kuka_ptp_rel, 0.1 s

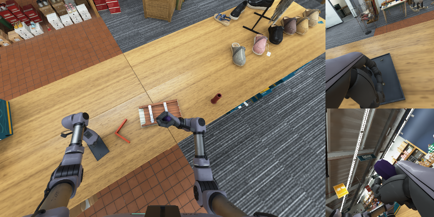R joints -1 -6 94 110 -86 -16, 352 36 1064, -52 83 18, 79 39 48, 0, tips 35 64 102, 21 39 66, 5 38 66, -11 34 62, -26 31 59. L joints 11 28 62 42 -110 -134, 291 487 786, -15 18 -97, 60 80 6, 0, tips 16 -41 108, 21 -52 109, 5 -44 65, -12 -42 58, -27 -39 53. Torso joints 558. Base. Head 0 69. Camera 216 0 1645, 36 0 -93, 0 -100 0

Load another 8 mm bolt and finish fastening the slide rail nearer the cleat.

R: PTP_REL {A1 0.07, A2 0.03, A3 -0.04, A4 0.02, A5 0.01, A6 0.01}
R: SET_index({index_x 0.0, index_y -1.0, index_z 0.0})
L: PTP_REL {A1 -2.28, A2 0.44, A3 5.61, A4 4.28, A5 1.63, A6 8.73}
